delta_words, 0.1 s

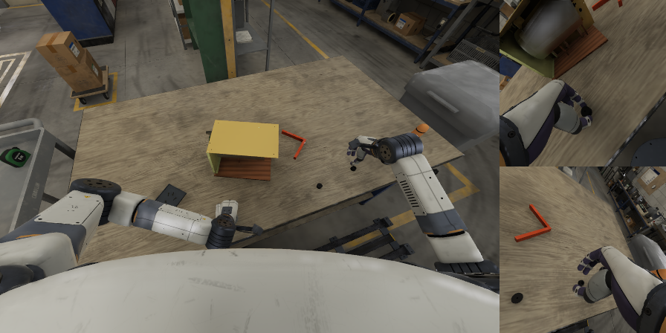R 400 575 402, -1 100 0, 17 0 99, 30, tips 15 24 124, 23 70 125, 6 69 125, -10 40 66, -21 39 59. L -63 703 207, 0 100 1, 0 1 -100, 8, tips 17 -30 124, 16 -61 125, 6 -45 63, -10 -43 56, -22 -42 51. Base. Head 0 58. Camera 718, 0 85 53, 100 0 0

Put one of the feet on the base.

R right 0 open 1t500500500m500500499r500500500l500500500 L up 18 away 1 close 8t499486496i502515495m500500500r500500500l500500500 B500500500
